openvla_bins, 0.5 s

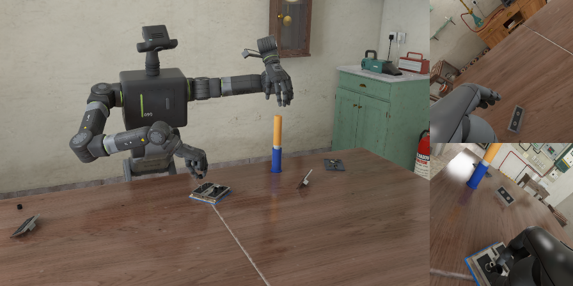R -55 118 1506, 21 92 33, 98 -20 -8, 3, tips 16 34 124, 16 60 125, 6 45 63, -10 43 56, -22 42 51. L 228 -166 1551, 1 94 33, -33 -31 89, 96, tips 15 12 123, 21 -106 124, 4 -106 125, -13 -107 122, -28 -104 102. Base. Camera 671, -2 -94 -33

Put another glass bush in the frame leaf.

137 134 130 128 128 126 0 128 128 128 128 128 128 128 128 128 128 128 128 128 128 128 128 128 128 128 128 128 255 128 128 128 128 128 128 128 128 128 128 128 128 128 128 128 128 128 128
